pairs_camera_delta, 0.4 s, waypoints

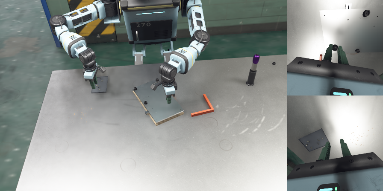R -287 -65 1738, 7 70 71, -16 71 -69, 32. L 136 23 1624, 7 70 71, -19 -69 70, 18. Base. Camera 1287, -8 -70 -71

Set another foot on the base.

R: position x=+1 y=-1 z=+0 rotation rx=-0.1 ry=-0.1 rz=+0.0 | L: position x=+1 y=-1 z=+0 grip=-3 | base forward=+57 left=-47 turn_left=+0.1
